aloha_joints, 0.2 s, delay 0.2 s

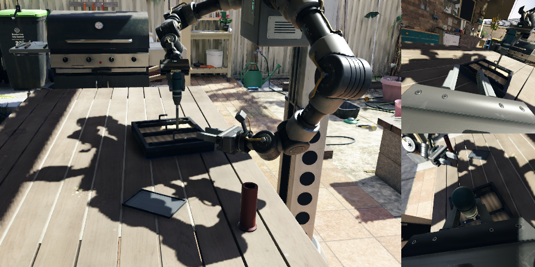R joints 68 28 -95 113 -34 -7 -116, 396 38 211, -9 76 -64, 99 11 0, 36. L joints -22 60 -55 103 45 31 -140, 312 323 131, 81 -58 -2, -58 -81 1, 40. Torso joints 838. Base. Camera 407 1458 543, -7 -94 -34, -100 7 2
[-0.377, 1.051, -0.968, 1.802, 0.785, 0.546, -2.448, 0.37, 1.179, 0.485, -1.661, 1.976, -0.589, -0.123, -2.019, 0.33, 0.838, 0.000, 0.000, 0.000]

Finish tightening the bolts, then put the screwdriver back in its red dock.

[-0.377, 1.051, -0.968, 1.801, 0.785, 0.546, -2.448, 0.37, 1.169, 0.492, -1.657, 1.986, -0.577, -0.144, -2.016, 0.24, 0.838, 0.000, 0.000, 0.000]
